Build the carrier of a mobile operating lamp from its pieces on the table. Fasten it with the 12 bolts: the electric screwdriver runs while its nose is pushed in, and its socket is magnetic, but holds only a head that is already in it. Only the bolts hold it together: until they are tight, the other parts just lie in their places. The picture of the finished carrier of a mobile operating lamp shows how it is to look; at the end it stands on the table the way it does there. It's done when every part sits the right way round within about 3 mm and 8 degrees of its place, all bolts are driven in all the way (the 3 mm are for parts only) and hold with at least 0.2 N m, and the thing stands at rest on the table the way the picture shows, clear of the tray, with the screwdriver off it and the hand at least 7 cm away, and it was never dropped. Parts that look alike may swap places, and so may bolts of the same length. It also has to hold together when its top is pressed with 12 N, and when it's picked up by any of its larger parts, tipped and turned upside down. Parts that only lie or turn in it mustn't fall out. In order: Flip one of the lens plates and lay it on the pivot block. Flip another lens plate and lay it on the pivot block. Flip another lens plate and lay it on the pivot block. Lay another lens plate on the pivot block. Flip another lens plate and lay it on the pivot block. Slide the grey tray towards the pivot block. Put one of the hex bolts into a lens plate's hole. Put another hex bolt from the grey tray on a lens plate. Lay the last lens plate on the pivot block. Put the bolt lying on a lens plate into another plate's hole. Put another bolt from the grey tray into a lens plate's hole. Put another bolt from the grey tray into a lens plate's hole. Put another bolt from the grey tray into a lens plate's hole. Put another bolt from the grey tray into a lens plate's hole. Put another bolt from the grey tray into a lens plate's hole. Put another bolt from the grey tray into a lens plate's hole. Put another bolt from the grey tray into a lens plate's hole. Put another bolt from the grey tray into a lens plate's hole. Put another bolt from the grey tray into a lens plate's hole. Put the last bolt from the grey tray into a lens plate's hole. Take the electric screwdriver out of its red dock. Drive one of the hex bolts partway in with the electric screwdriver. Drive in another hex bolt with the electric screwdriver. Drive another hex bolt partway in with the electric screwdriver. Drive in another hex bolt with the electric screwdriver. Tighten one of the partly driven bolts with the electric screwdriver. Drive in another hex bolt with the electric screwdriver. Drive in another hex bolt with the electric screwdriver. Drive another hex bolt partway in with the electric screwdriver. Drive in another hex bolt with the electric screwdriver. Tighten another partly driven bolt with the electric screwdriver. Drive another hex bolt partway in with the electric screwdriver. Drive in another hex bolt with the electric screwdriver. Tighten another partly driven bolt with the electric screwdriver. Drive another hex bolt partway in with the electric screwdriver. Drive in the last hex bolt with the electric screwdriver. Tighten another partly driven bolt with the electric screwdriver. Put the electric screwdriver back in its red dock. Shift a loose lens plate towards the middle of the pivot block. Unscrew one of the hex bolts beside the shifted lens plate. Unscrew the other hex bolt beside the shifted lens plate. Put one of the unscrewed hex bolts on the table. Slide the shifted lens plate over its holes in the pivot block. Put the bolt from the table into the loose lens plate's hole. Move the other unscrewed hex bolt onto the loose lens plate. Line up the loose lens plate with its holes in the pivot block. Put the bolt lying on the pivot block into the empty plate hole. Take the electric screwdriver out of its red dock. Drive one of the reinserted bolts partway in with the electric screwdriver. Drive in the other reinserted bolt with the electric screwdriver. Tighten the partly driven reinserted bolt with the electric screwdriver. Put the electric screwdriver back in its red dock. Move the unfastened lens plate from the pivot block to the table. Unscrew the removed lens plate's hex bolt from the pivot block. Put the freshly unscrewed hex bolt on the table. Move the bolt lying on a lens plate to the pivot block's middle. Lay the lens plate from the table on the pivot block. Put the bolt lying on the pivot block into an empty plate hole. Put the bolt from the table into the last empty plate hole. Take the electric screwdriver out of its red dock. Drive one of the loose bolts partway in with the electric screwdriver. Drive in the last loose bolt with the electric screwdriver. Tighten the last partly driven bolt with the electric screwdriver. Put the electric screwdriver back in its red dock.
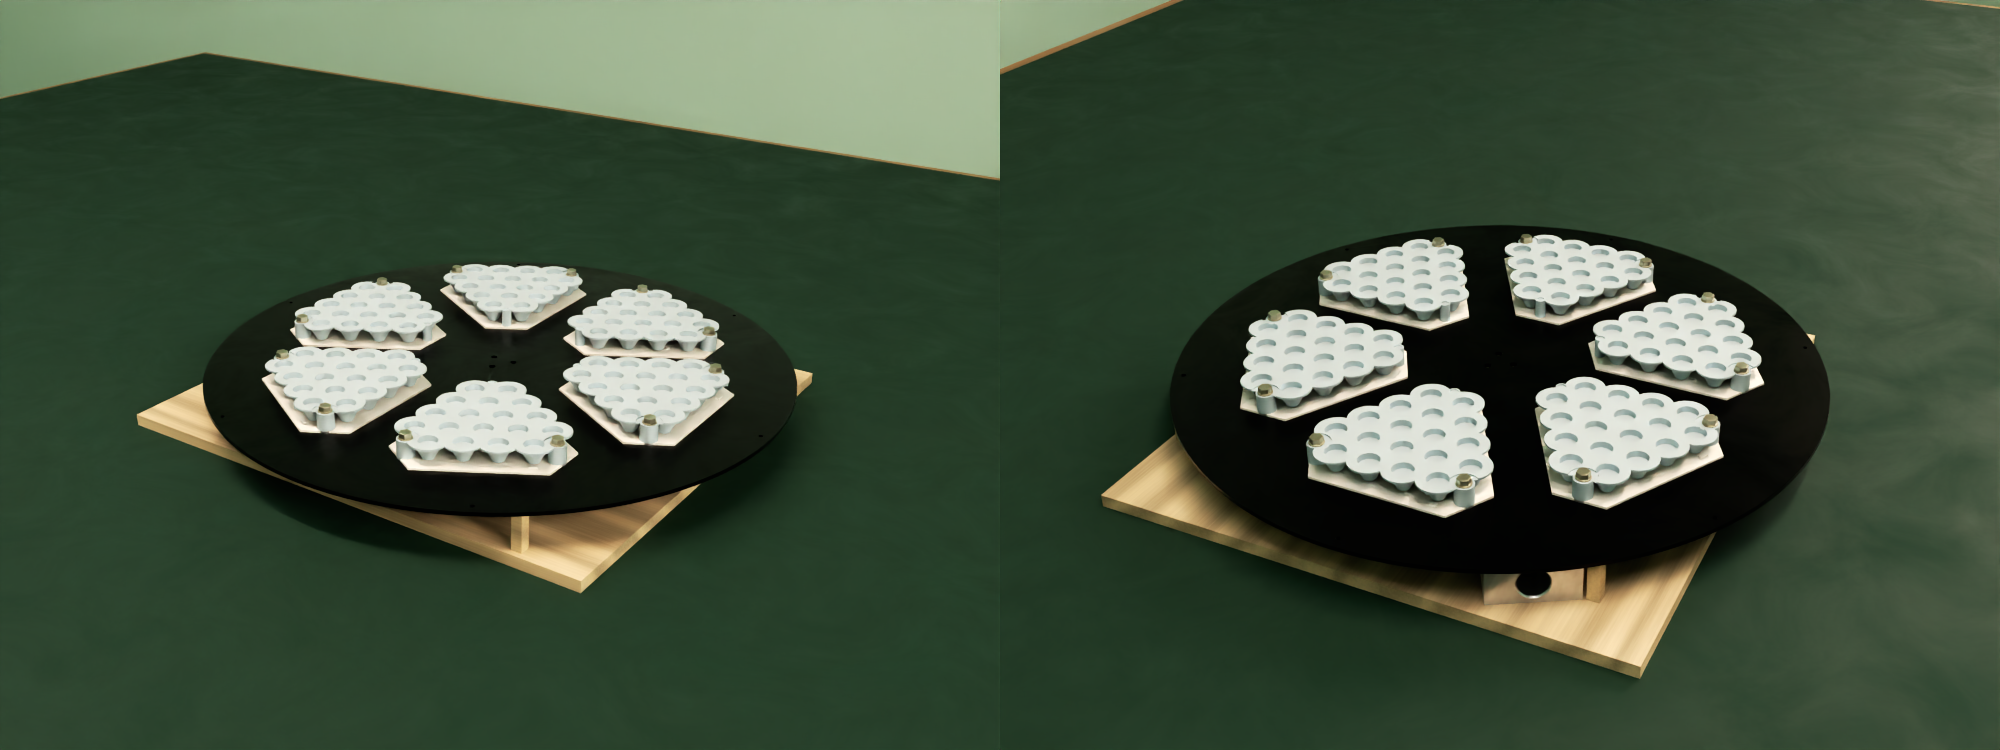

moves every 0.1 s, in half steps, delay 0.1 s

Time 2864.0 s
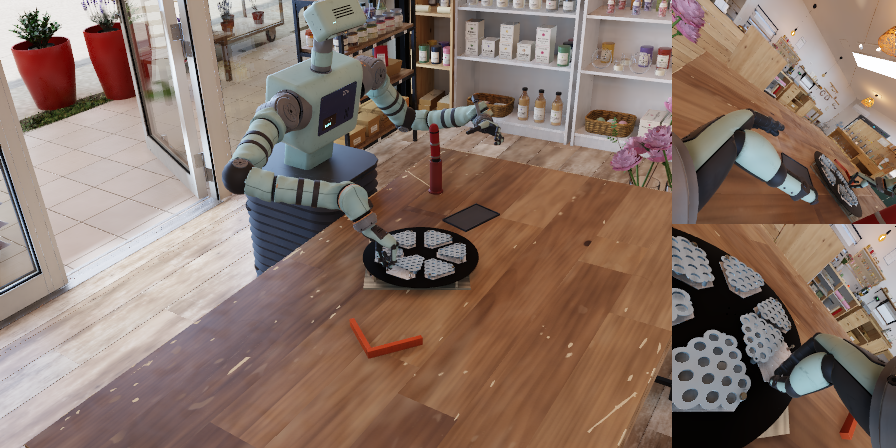C529 R517743629502600499579498439000t513533604i513547607m506537562e426683649 L608717768439503421421490561081t513510603i518412605m504410606e552729853

Ri502492497
Rt498507498
Ri503493498
Rt498508498
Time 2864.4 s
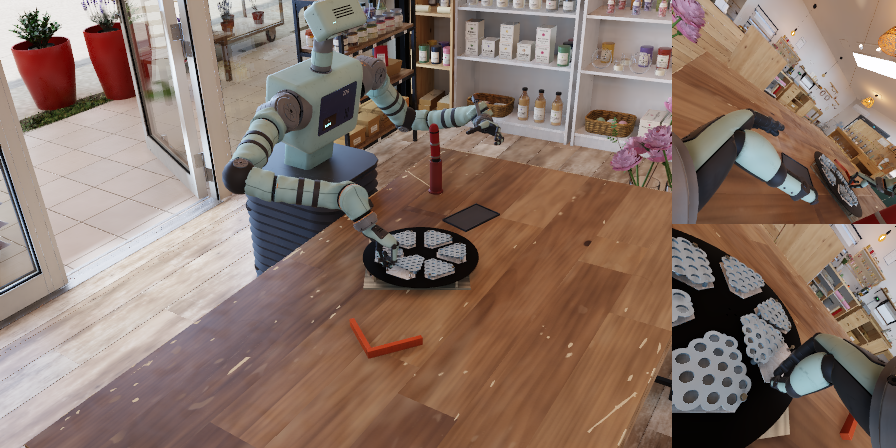C529 R517743629502600499579498439000t512533604i515546606m506537562e426683649 L608717768439503421421490561081t513510603i518412605m504410606e552729853

Ri502492498
hold
Rt496501500i503499500
Rt493499500i504503500
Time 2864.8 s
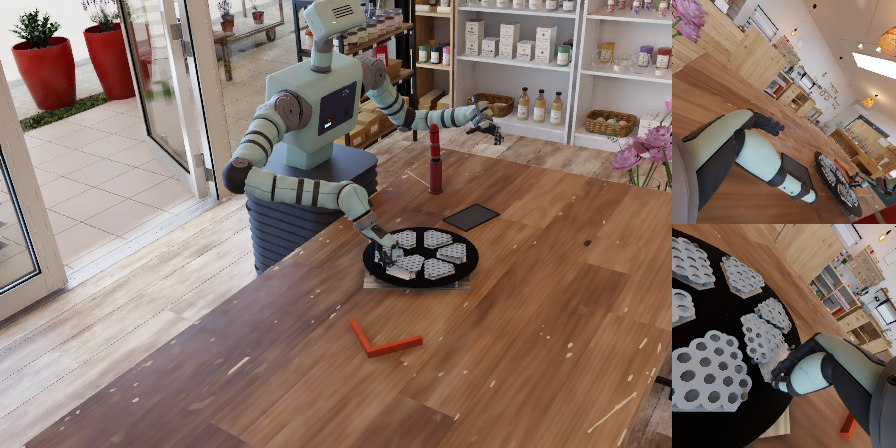C529 R517743630502600499579498439000t510533604i518543606m506537562e426683649 L608717768439503421421490561081t513510603i518412605m504410606e552729853

R497498497i505504501
R499496499t498497500i501505500
Rt504495500i496506500
Rt509495500i492505500
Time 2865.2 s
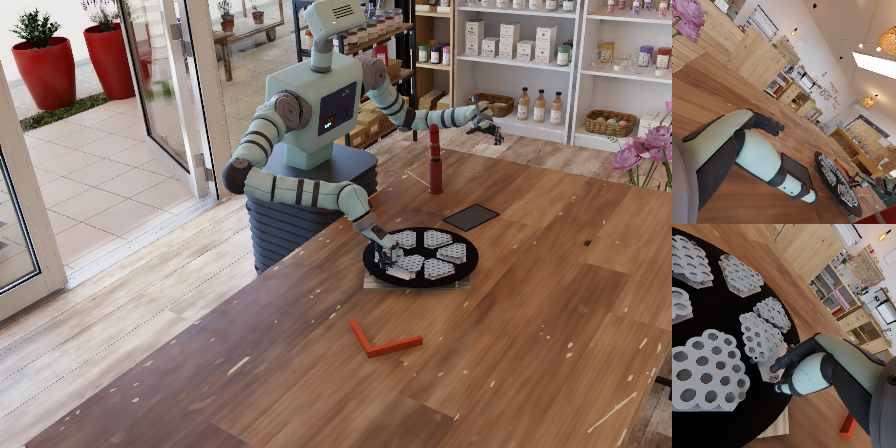C529 R517743629502600499579498439000t505531604i520548606m506537562e426683649 L607717768439503421421490561081t513510603i518412605m504410606e552729853

Rt509496500i492504500
Rt506501499i496499500
Rt503506499i499494499
Rt501509498i501490498
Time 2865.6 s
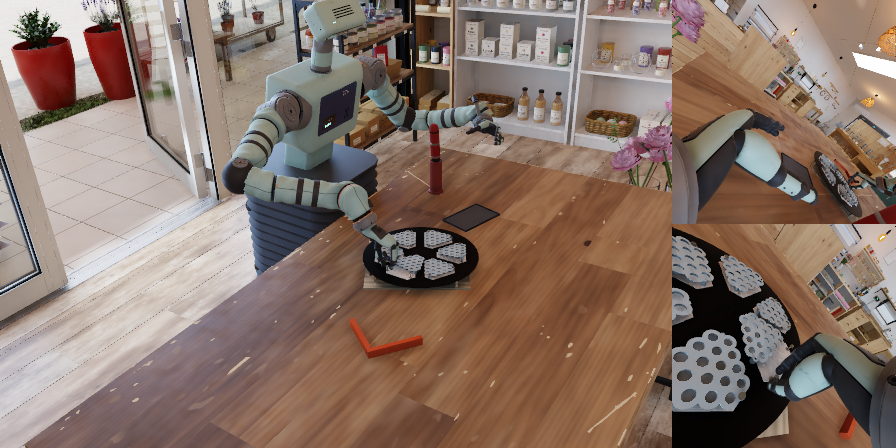C529 R517743629502600499579498439001t514530604i513550606m506537562e426683649 L607717768439503421421490561081t513510603i518412605m504410606e552729853

Rt498508498i501490498
hold
Rt498506499
Ri502493498
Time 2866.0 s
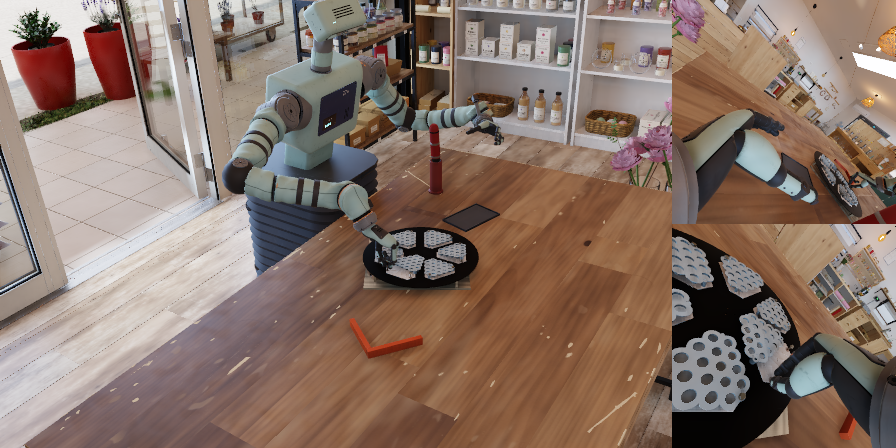C529 R517742629502600499579498439000t512532604i513547606m506537562e426683649 L608717768439503421421490561081t513510603i518412605m504410606e552729853

Rt499507499
Rt499508498i503492498
Rt499508498
Rt499508498i502492498
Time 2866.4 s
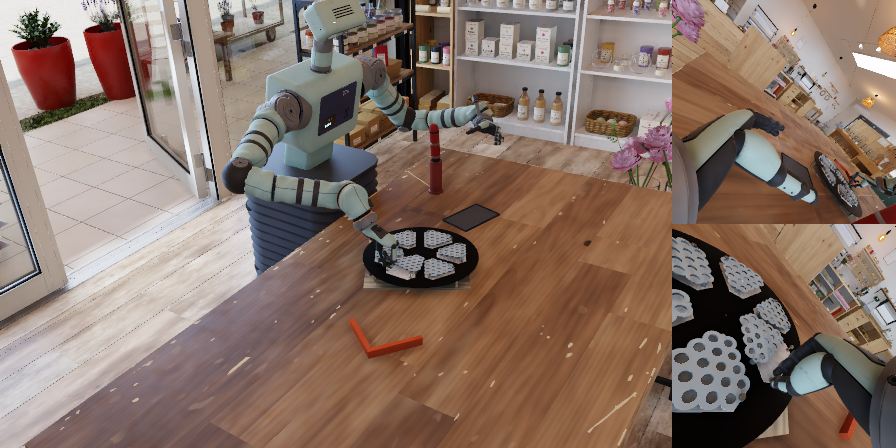C529 R517742629502600499579498439000t511533604i516546606m506537562e426683649 L607717768439503421421490561081t513510603i518412605m504410606e552729853

hold
Rt497502500i502499500
Rt495500499i504503500
Rt494499499i505504500
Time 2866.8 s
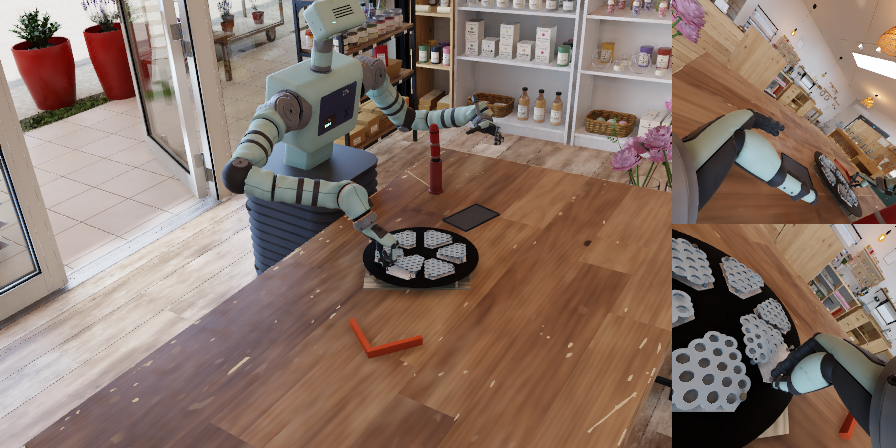C529 R517742629502600499579498439000t507533605i519544606m506537562e426683649 L608717768439503421421490561081t513510603i518412605m504410606e552729853

Rt497498499i503505500
Rt501495500i498507500
Rt507495500i494508500
Rt509496500i492506499
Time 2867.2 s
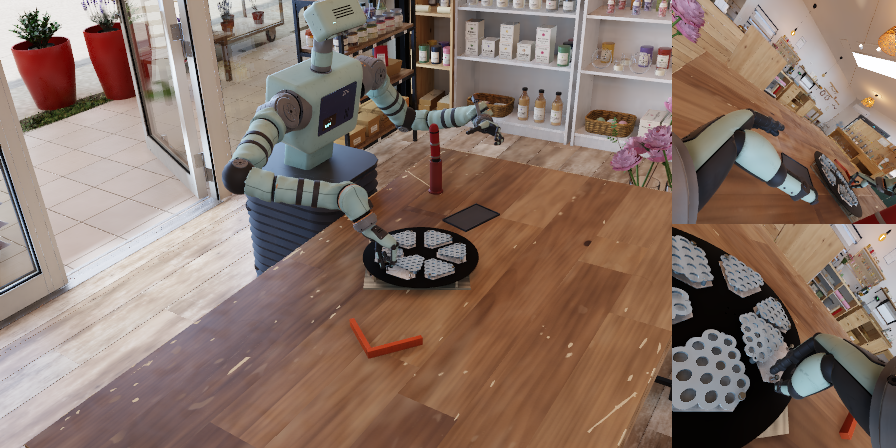C529 R517743629502600499579498439000t507530604i519548606m506537562e426683649 L607717768439503421421490561081t513510603i518412605m504410606e552729853

Rt508499500i495502500
Rt504503500i498497500
Rt501508499i500492499
Rt500510498i501490498
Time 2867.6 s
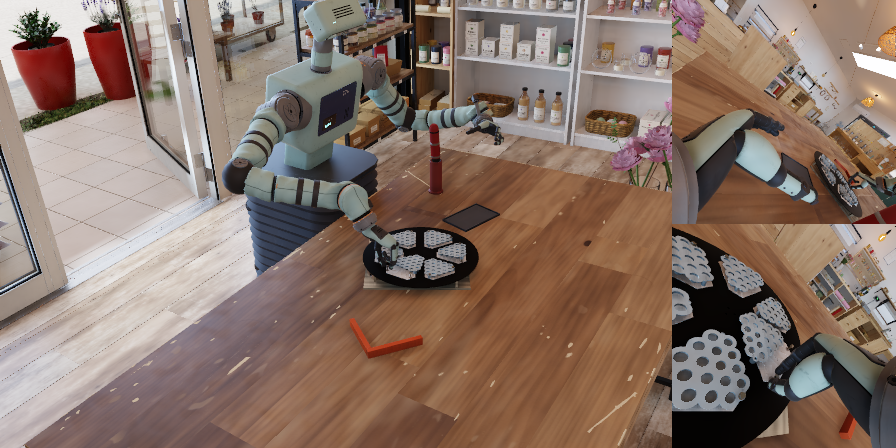C529 R517743629502600499579498439000t514531604i514548606m506537562e426683649 L607717768439503421421490561081t513510603i518412605m504410606e552729853

Rt498507498
hold
Rt498506498
Rt499507498i502492498
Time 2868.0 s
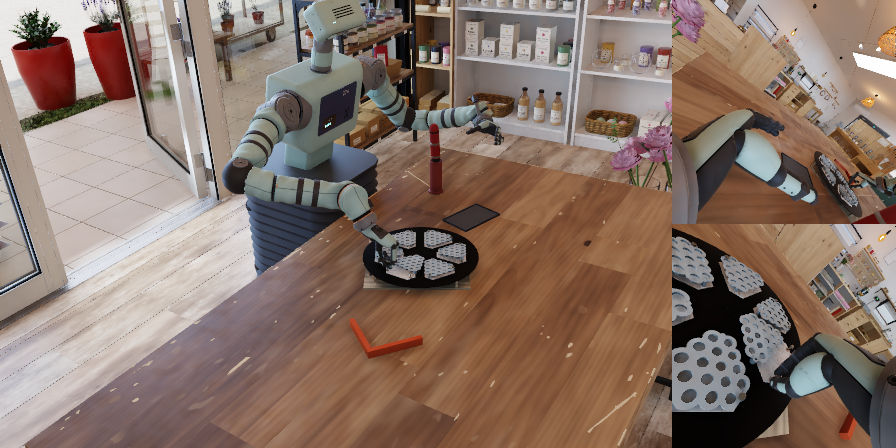C529 R517742629502600499579498439000t512532604i513547606m506537562e426683649 L608717768439503421421490561081t513510603i518412605m504410606e552729853

Ri503492498
Rt499508499
hold
Ri501492498
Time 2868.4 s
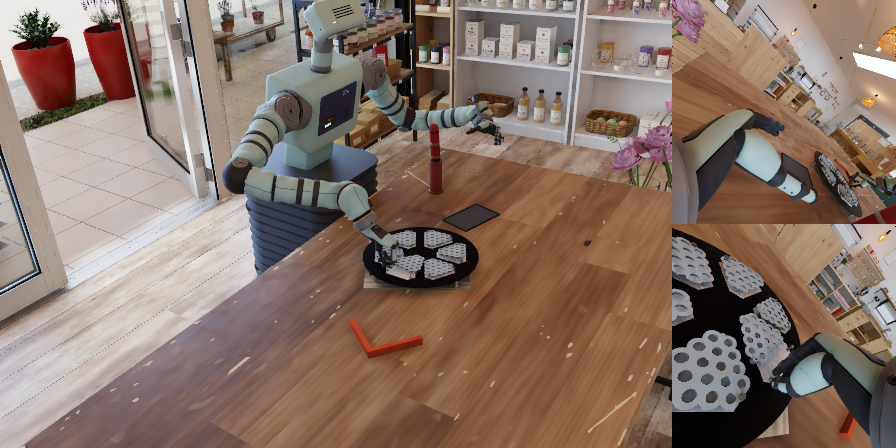C529 R517742629502600499579498439000t510533605i517546606m506537562e426683649 L608717768439503421421490561081t513510603i518412605m504410606e552729853

Rt500508498
Rt496501499i503499499
Rt494499499i505503500
Rt495498499
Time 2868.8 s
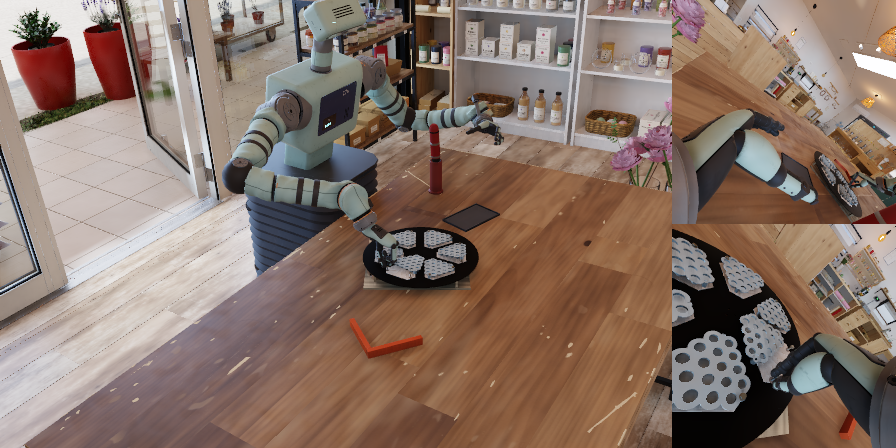C529 R517742629502600499579498439000t506533604i519542606m506537562e426683649 L608717768439503421421490561081t513510603i518412605m504410606e552729853

Rt500496500i501507501
Rt505495500i496508500
Rt509495500i492508500
Rt508498500i493505499
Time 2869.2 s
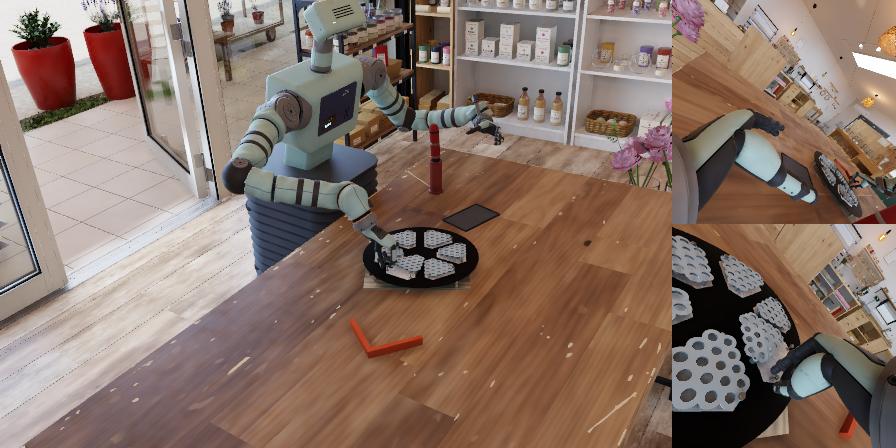C529 R517743629502600499579498439001t509529604i517548606m506537562e426683649 L607717768439503421421490561081t513510603i518412605m504410606e552729853

Rt505502500i496500500
Rt502507499i499494499
Rt501510498i501490498
Rt499508498
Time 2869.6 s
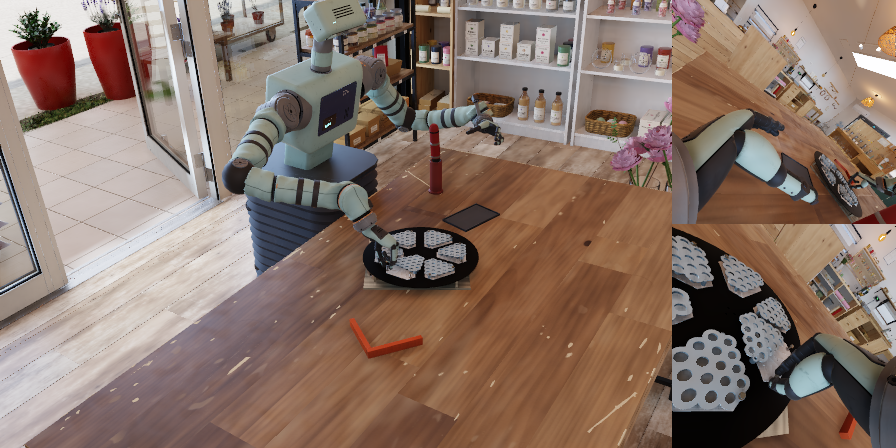C529 R517743629502600499579498439000t514532604i513548606m506537562e426683649 L607717768439503421421490561081t513510603i518412605m504410606e552729853

Ri501492498
hold
Rt498506498i502492498
Rt498507498
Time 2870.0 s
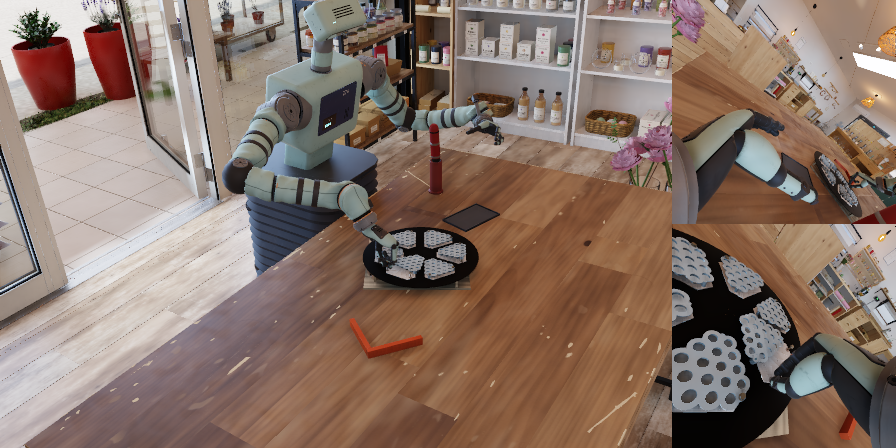C529 R517742629502600499579498439000t512532604i514547606m506537562e426683649 L608717768439503421421490561081t513510603i518412605m504410606e552729853

Ri503492498
Rt499508499
Ri502492498
Rt500508499
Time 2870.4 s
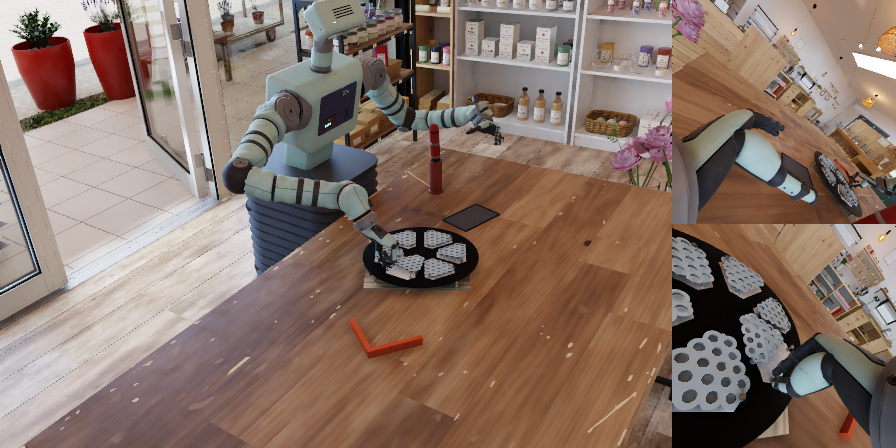C529 R517742629502600499579498439000t510533604i517545606m506537562e426683649 L608717768439503421421490561081t513510603i518412605m504410606e552729853

R497498500t497502500i502499500
Rt495500499i504502500
Rt494499499i505504500
Rt497497499i502504500
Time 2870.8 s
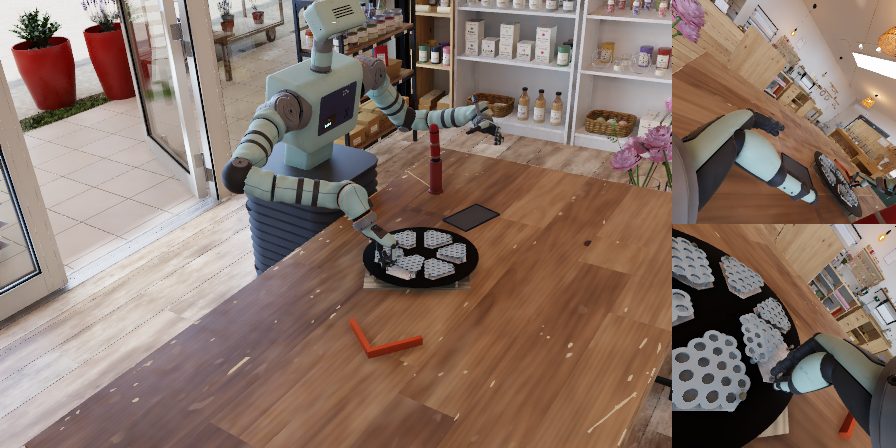C529 R517742629502600499579498439000t505533604i520544606m506537562e426683649 L608717768439503421421490561081t513510603i518412605m504410606e552729853

Rt503495500i498507500
Rt508494500i494508500
Rt510496500i493506500
Rt507500500i495502500
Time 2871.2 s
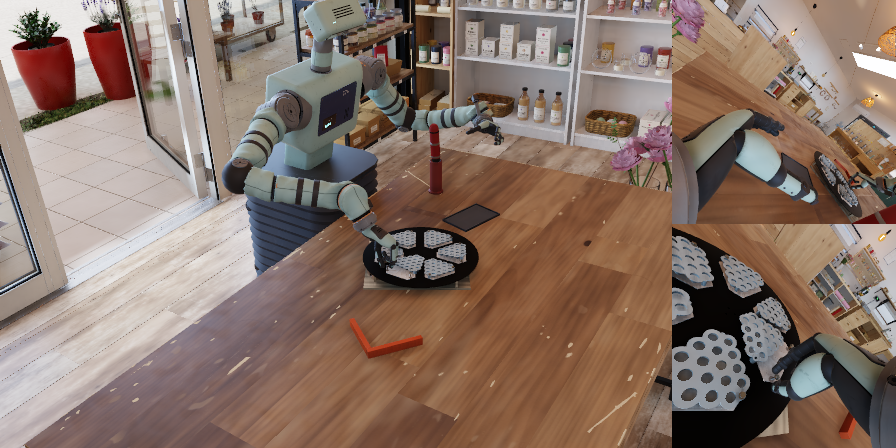C529 R517742629502600499579498439003t511528604i516550606m506537562e425683649 L607717768439503421421490561081t513510603i518412605m504410606e552729853

Rt503505499i498496499
Rt501509498i500491498
Rt500509498i501490498
Rt498507499
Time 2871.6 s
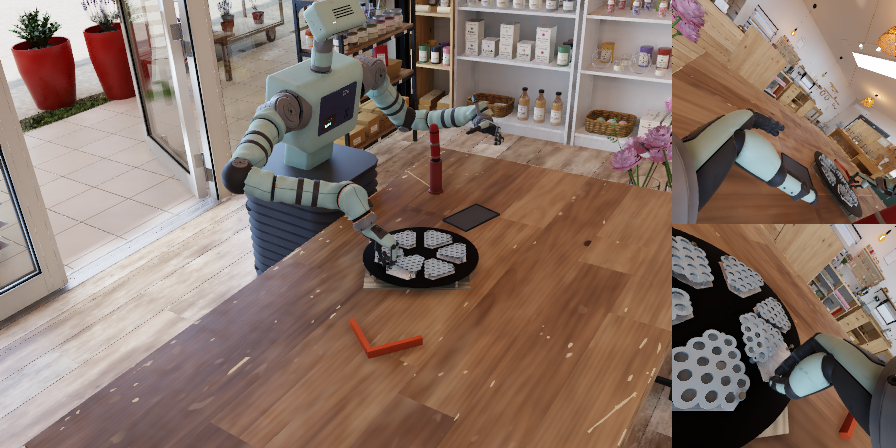C529 R517742629502600499579498439000t514532603i513548606m506537562e426683649 L608717768439503421421490561081t513510603i518412605m504410606e552729853

hold
hold
Rt498507498i502492498
hold
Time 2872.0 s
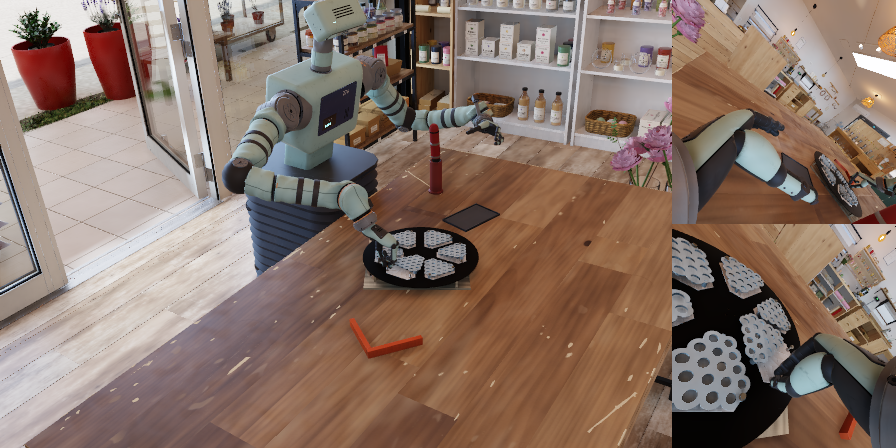C529 R517742629502600499579498439000t512533604i514547606m506537562e426683649 L608717768439503421421490561081t513510603i518412605m504410606e552729853

Rt499508498i503492498
Rt499508498
Ri502492497
hold
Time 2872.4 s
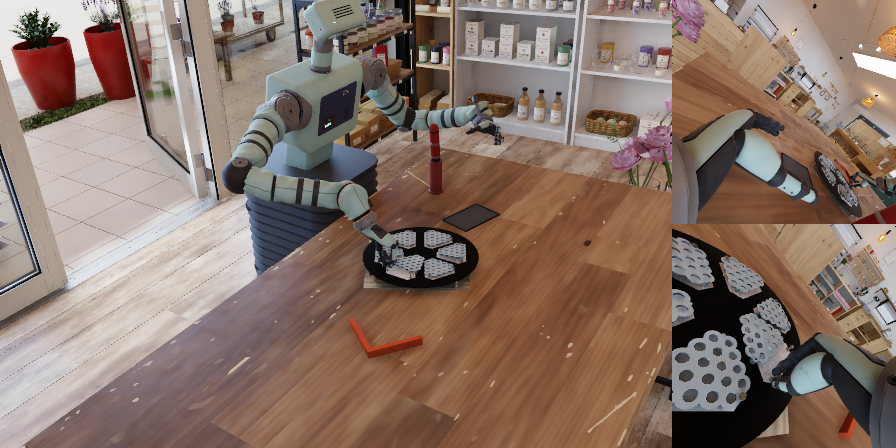C529 R517742629502600499579498439000t510534604i517545606m506537562e426683649 L608717768439503421421490561081t513510603i518412605m504410606e552729853

Rt496500500i503501500
Rt494498500i505505501
Rt495497500i504507502
Rt500495500i500506501
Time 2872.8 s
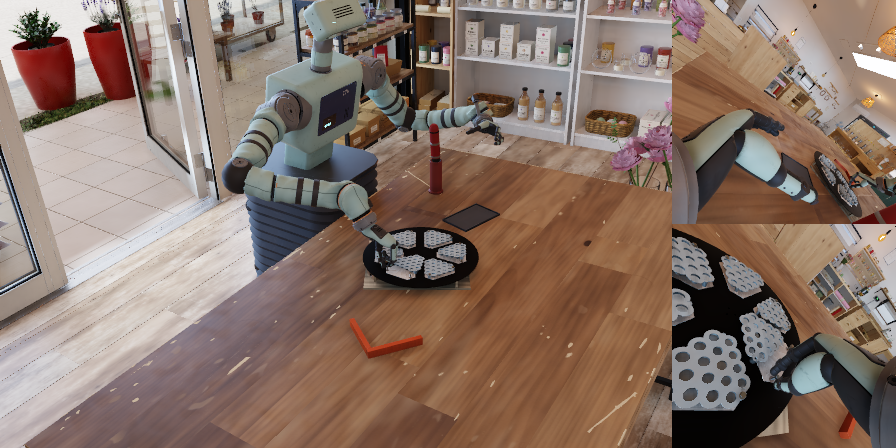C529 R517743629502600499579498439000t505533604i522546606m506537562e426683649 L608717768439503421421490561081t513510603i518412605m504410606e552729853

Rt506494500i494505500
Rt509495500i491504500
Rt508498500i493501500
Rt505503499i497497499
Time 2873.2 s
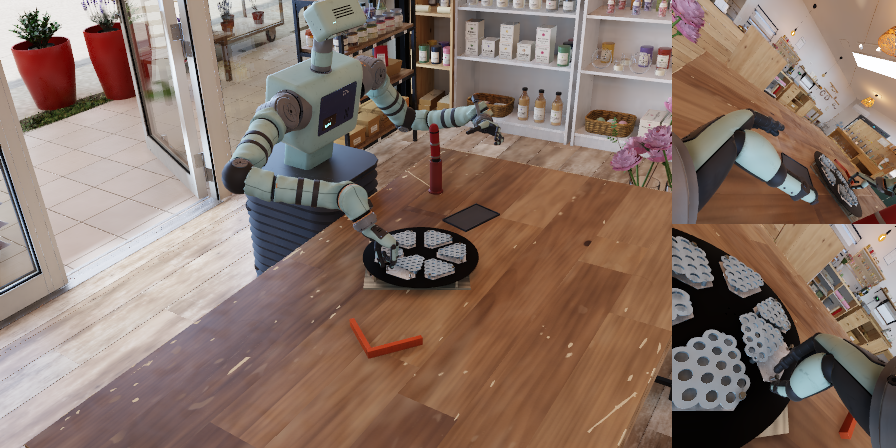C529 R517742629502600499579498439004t512528604i514551607m506537562e425683649 L607717768439503421421490561081t513510603i518412605m504410606e552729853

Rt502508499i500492499
Rt500510498i501490498
Rt498508498
hold
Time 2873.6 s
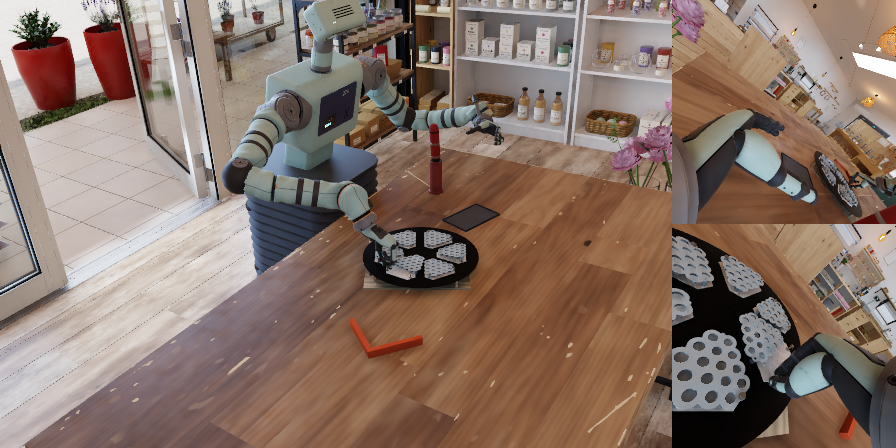C529 R517742629502600499579498439000t514533604i513547606m506537562e426683649 L608717768439503421421490561081t513510603i518412605m504410606e552729853

hold
Rt498506498i502492497
Rt498507499i503492498
hold
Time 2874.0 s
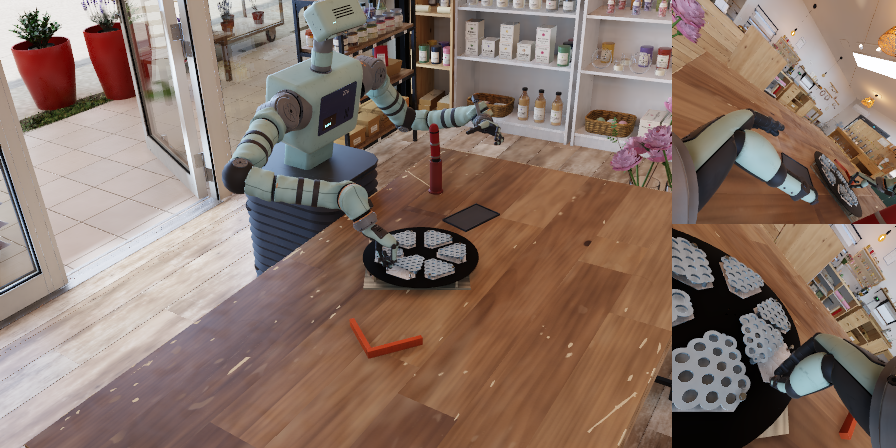C529 R517742629502600499579498439000t512533604i514547606m506537562e426683649 L608717768439503421421490561081t513510603i518412605m504410606e552729853

Ri502492498
Rt499508498
Ri501492498
Rt495501500i503499500
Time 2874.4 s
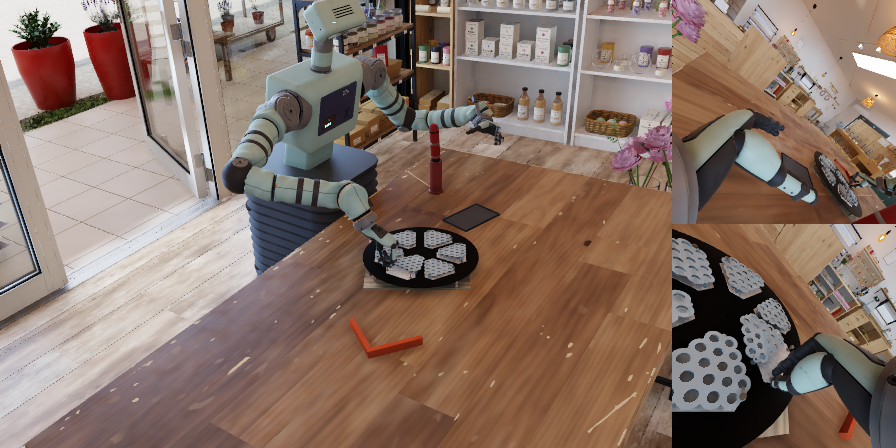C529 R517742629502600499579498439000t511534605i517544606m506537562e426683649 L608717768439503421421490561081t513510603i518412605m504410606e552729853

Rt493499499i505502500
Rt493498499i504505500
Rt498497499i501506500
R499496501t504495500i497507500
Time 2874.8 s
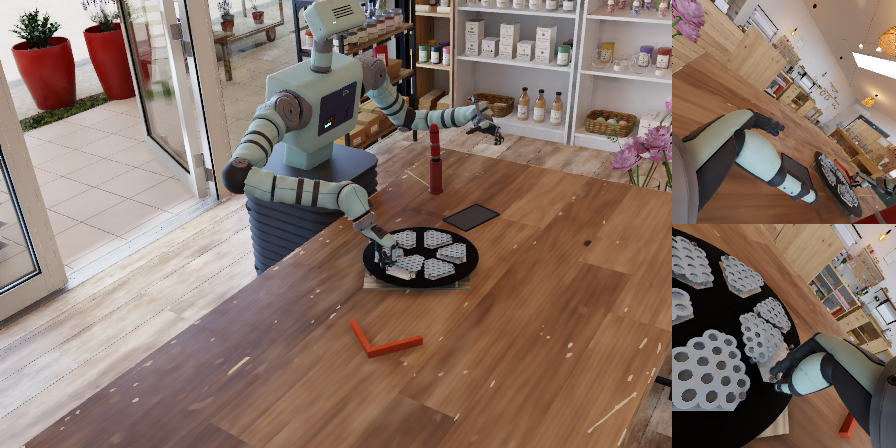C529 R517743629502600499579498439000t504532604i521544606m506537562e426683649 L608717768439503421421490561081t513510603i518412605m504410606e552729853

R499494501t508495500i493508500
Rt509496500i493506499
Rt506501500i495501500
Rt503506499i499495499
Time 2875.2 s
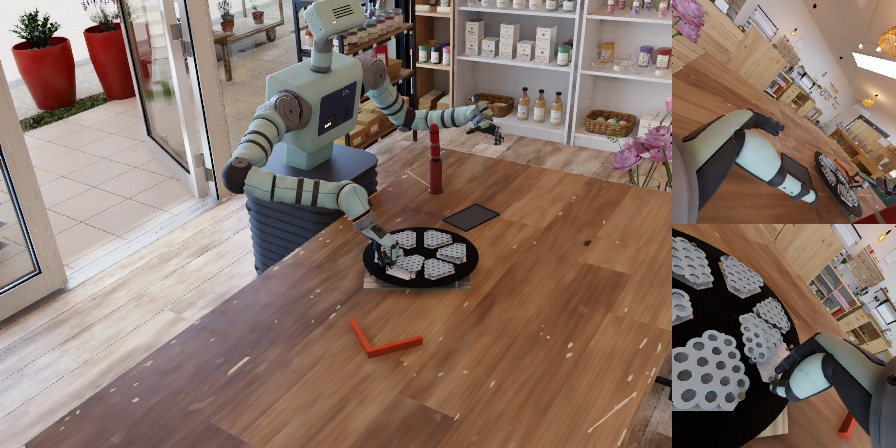C529 R517742629502600499579498439003t513528604i513551606m506537562e425683649 L607717768439503421421490561081t513510603i518412605m504410606e552729853

Rt501509499i501490499
Rt499508498i502490498
Ri501492498
hold
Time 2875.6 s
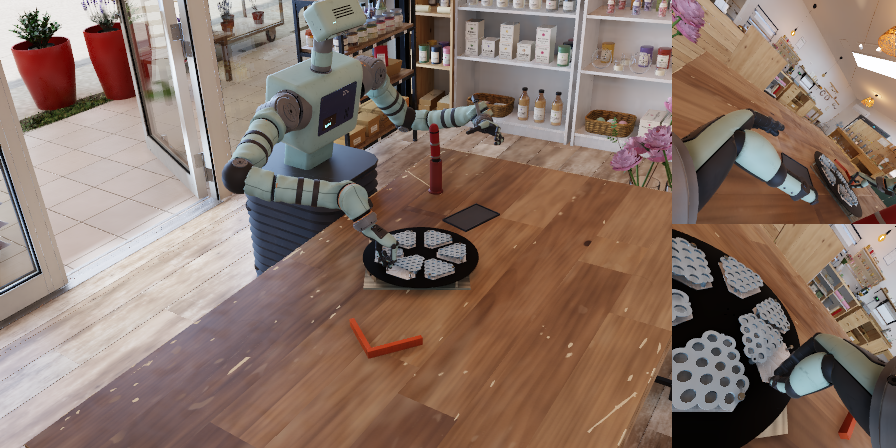C529 R517742629502600499579498439000t513533604i514546606m506537562e426683649 L608717768439503421421490561081t513510603i518412605m504410606e552729853

Rt499506499i501493498
Ri502493498
Rt498507499
Ri502493498
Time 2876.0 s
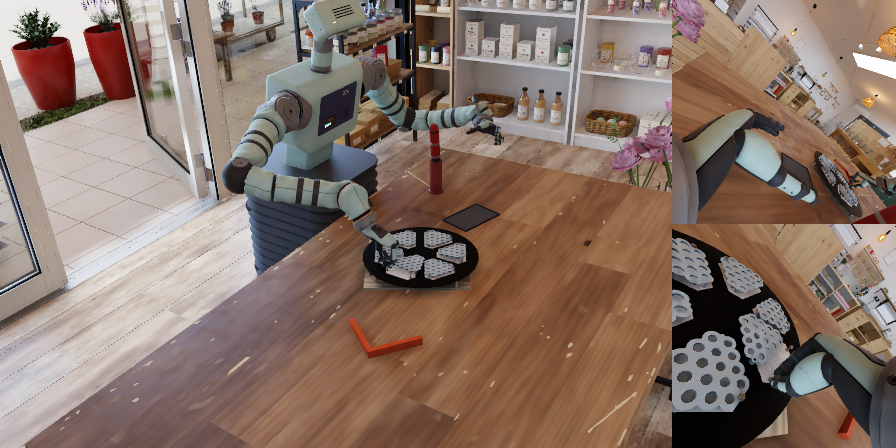C529 R517742629502600499579498439000t512533604i515546606m506537562e426683649 L608717768439503421421490561081t513510603i518412605m504410606e552729853

Rt499507498i502492498
hold
Rt498500500i502499500
Rt496498500i502502500
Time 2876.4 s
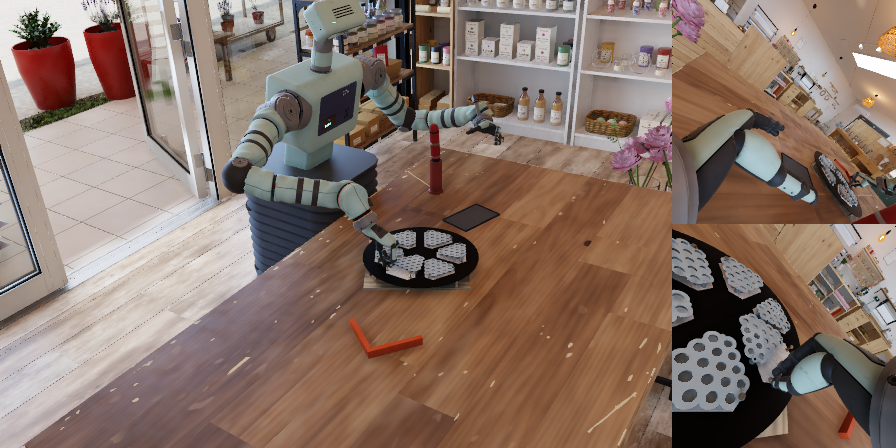C529 R517742629502600499579498439000t510534604i517545606m506537562e426683649 L608717768439503421421490561081t513510603i518412605m504410606e552729853

Rt495496500i503504500
Rt498496499i502504499
Rt502496500i499505500
Rt506497500i495505499
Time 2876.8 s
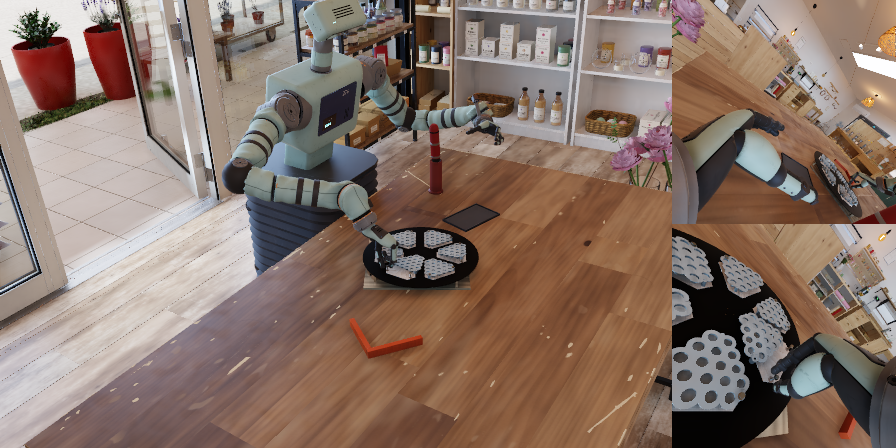C529 R517742629502600499579498439000t507529604i519548606m506537562e425683649 L608717768439503421421490561081t513510603i518412605m504410606e552729853

Rt508498500i494504500
Rt506500500i496500500
Rt503504499i498496499
Rt501508499i501491499
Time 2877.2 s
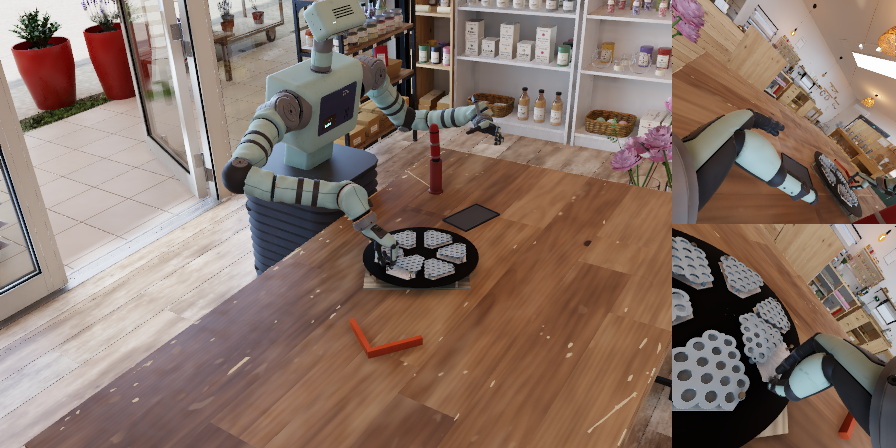C529 R517742629502600499579498439002t514529604i513550606m506537562e425683649 L607717768439503421421490561081t513510603i518412605m504410606e552729853

Rt500510498i501490498
Rt498507499
hold
hold
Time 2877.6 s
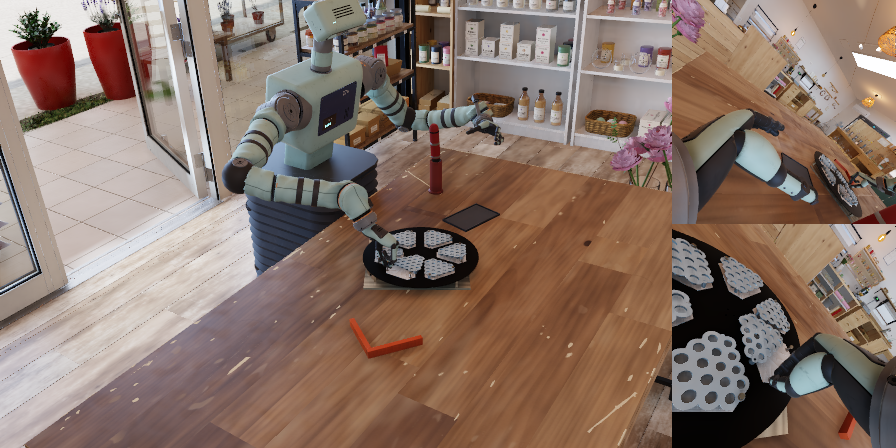C529 R517742629502600499579498439000t513533604i513547606m506537562e426683649 L608717768439503421421490561081t513510603i518412605m504410606e552729853

hold
Rt499506498
Ri502493498
hold
